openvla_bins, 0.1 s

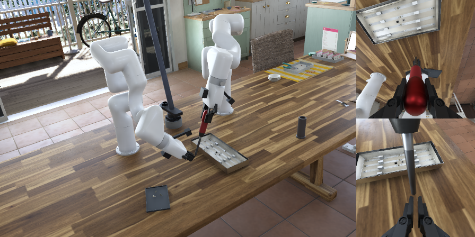R 47 168 1481, 73 47 50, 30 43 -85, 8. L 125 -13 1429, -24 91 35, 30 41 -86, 35. Camera 920, -8 -88 -46

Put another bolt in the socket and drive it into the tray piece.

124 128 124 138 135 138 26 129 127 128 128 128 128 0
